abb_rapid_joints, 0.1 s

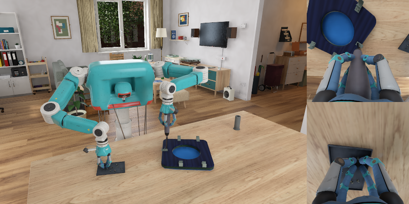R joints 54 39 -72 93 64 -78 -68, 429 -179 15, 0 0 -100, -68 74 0, 14, tips 0 -14 123, 13 0 123, 0 14 123, -13 0 123. L joints 78 54 -75 110 -91 84 37, 423 188 202, -2 -1 -100, 82 -57 -1, 22, tips 0 17 122, 18 0 122, 0 -18 122, -18 0 122. Torso joints 476. Base. Camera 1447 -210 703, -91 28 -32, 30 95 -2
T_ROB_R: MoveAbsJ [53.6,39.4,-71.9,93.3,63.6,-77.9,-68.4], vmax, fine, tool0;
T_ROB_R: g_MoveTo 14.1;
T_ROB_R: Set_thumb [0.0,-13.6,123.0];
T_ROB_R: Set_index [13.5,0.0,123.0];
T_ROB_R: Set_middle [0.0,13.9,123.0];
T_ROB_R: Set_ring [-13.2,0.0,123.0];
T_ROB_L: MoveAbsJ [77.7,54.3,-74.6,110.0,-91.1,83.9,36.5], vmax, fine, tool0;
T_ROB_L: g_MoveTo 22.1;
T_ROB_L: Set_thumb [0.0,17.5,122.2];
T_ROB_L: Set_index [18.0,0.0,122.5];
T_ROB_L: Set_middle [0.0,-18.0,122.5];
T_ROB_L: Set_ring [-17.6,0.0,122.5];
Set_torso [476.0];
Set_base [0.0,0.0,0.0];

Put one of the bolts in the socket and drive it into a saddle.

T_ROB_R: MoveAbsJ [53.5,39.4,-71.9,93.3,63.5,-77.9,-68.4], vmax, fine, tool0;
T_ROB_R: g_MoveTo 14.3;
T_ROB_R: Set_thumb [0.0,-13.8,123.1];
T_ROB_R: Set_index [13.7,0.0,123.0];
T_ROB_R: Set_middle [0.0,13.6,122.9];
T_ROB_R: Set_ring [-13.6,0.0,123.2];
T_ROB_L: MoveAbsJ [77.6,54.2,-74.7,109.7,-91.3,83.8,36.3], vmax, fine, tool0;
T_ROB_L: g_MoveTo 7.3;
T_ROB_L: Set_thumb [-1.0,-12.6,98.3];
T_ROB_L: Set_index [-22.9,-3.0,84.5];
T_ROB_L: Set_middle [-2.0,25.0,77.5];
T_ROB_L: Set_ring [25.4,-3.0,82.5];
